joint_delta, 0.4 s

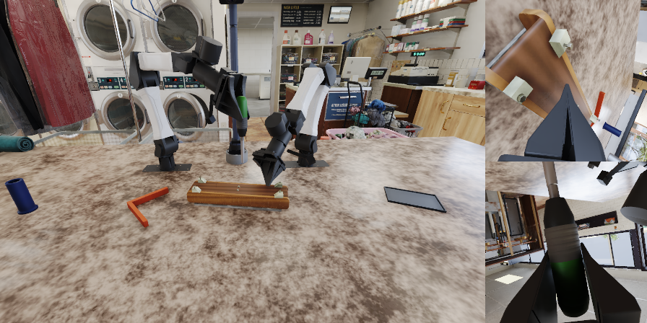R joints 52 -15 107 24 88 -1, 302 16 1028, 53 73 -43, -81 59 0, 33. L joints 45 -17 155 -9 92 -98, 341 93 832, 59 -52 -62, 33 -54 77, 0. Camera 922 -11 1167, -91 4 -41, 5 100 -1

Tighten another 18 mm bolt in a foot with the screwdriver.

R500443540527500498490 L483582263795507605530
